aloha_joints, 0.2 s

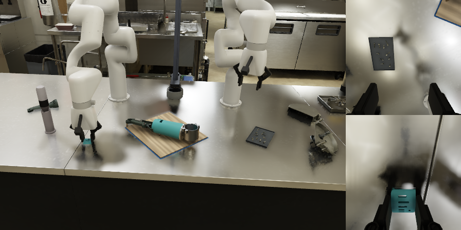R joints -1 19 -2 130 2 31 -10, 523 -360 30, 0 0 -100, 8 -100 0, 34. L joints -14 -27 11 137 6 70 -35, 399 331 259, 0 0 -100, -50 -87 0, 70. Camera 1468 48 674, -88 -3 -48, -5 100 3
[-0.236, -0.471, 0.199, 2.388, 0.096, 1.223, -0.617, 0.79, -0.023, 0.325, -0.041, 2.272, 0.029, 0.541, -0.166, 0.38]

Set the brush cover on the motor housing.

[-0.236, -0.471, 0.199, 2.388, 0.096, 1.223, -0.617, 0.79, -0.024, 0.313, -0.042, 2.275, 0.028, 0.550, -0.167, 0.00]
